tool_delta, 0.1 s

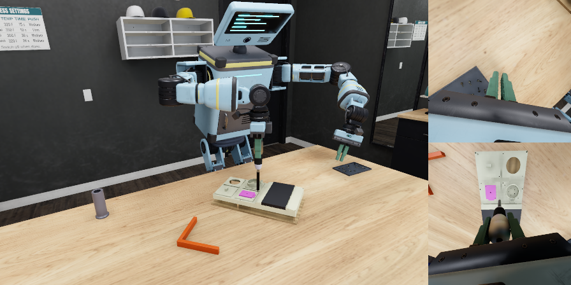R 145 327 859, 0 100 -1, 26 1 97, 34. L 549 453 1071, -33 93 -16, -90 -25 36, 7. Base. Camera 1294, -2 31 95, 100 5 0

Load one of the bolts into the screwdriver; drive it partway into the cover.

R500501499500500500466 L482476498512492487501 B500500500
